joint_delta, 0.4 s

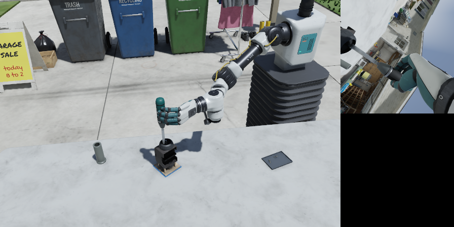R joints 26 59 61 -31 -57 -8, 380 -841 1065, -48 -88 -3, 88 -48 -4, 30, tips 15 21 124, 21 66 124, 5 65 126, -12 65 122, -28 63 109. Torso joints 288. Base. Camera 1325 -998 1750, -80 16 -58, 24 97 -6

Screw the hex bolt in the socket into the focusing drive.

R500497498499500499485t498534489i500488497m500486494r501494498l500500500 B500500500
